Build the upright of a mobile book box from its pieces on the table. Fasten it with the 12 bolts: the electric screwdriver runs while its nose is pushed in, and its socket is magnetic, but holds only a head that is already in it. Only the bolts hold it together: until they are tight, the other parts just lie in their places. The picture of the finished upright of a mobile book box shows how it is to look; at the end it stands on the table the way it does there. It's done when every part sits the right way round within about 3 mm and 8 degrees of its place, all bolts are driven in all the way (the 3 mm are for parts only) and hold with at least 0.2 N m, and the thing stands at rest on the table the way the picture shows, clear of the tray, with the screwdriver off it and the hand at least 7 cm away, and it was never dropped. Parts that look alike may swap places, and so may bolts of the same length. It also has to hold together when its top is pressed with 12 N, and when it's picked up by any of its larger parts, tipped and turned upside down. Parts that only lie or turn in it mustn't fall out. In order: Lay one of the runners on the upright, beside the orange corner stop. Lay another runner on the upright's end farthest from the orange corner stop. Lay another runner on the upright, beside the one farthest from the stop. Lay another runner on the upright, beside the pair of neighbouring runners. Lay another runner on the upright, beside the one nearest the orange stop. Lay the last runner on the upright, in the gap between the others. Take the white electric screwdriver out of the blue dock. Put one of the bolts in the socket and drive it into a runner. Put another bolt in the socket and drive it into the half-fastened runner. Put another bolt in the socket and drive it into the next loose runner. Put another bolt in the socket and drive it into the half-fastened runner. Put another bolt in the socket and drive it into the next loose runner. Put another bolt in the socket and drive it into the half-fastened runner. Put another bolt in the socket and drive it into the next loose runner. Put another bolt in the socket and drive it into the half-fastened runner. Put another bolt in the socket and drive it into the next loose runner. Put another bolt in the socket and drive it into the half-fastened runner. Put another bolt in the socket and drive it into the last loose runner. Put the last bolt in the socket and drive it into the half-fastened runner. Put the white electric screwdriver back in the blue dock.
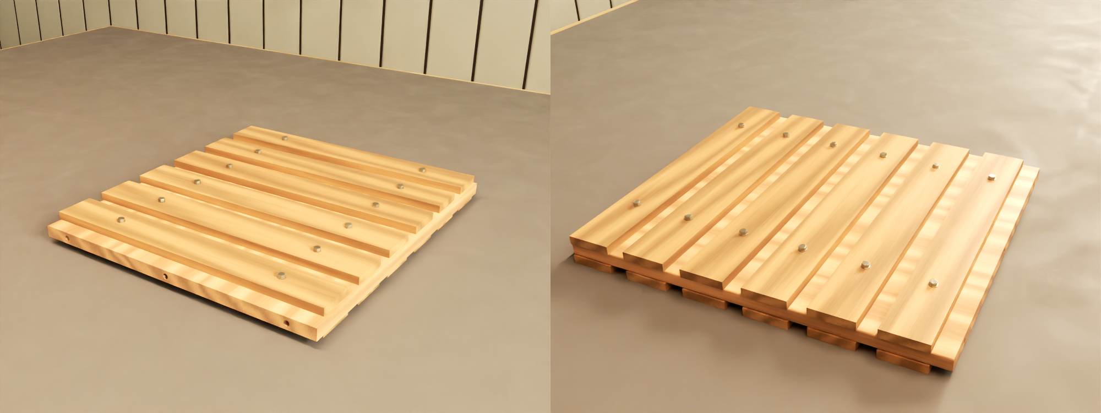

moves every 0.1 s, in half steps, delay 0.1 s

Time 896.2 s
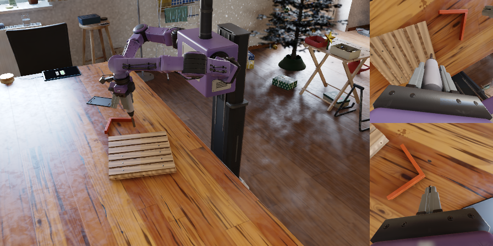C531 R404736678470582451412496547002e434666783 L430695617510597521533477592037e503631578

R547494377457508521500 L398482547518534499500
R547492377456508523500 L409484542515532500500
R547492381456508523500 L426486536513526499500
R546490389457510521500 L445488527509520499500
R541486402462508519500e505582437 L466490518506514500500
